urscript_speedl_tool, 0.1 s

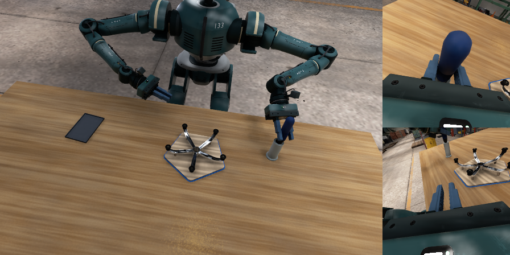R -56 701 829, 89 23 -39, -40 0 -92, 13. L 386 668 600, 10 47 -88, -99 0 -11, 31. Base. Camera 808, 5 73 68, 100 -6 0

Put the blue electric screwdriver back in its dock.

speedl(in_tool([0.000, 0.000, 0.000, 0.00, 0.00, 0.00]), a=5) # right
rq_move(225) # right
speedl(in_tool([-0.008, -0.003, -0.005, 0.00, 0.00, 0.00]), a=5) # left
rq_move(254) # left
set_base([0.000, 0.000, 0.00])
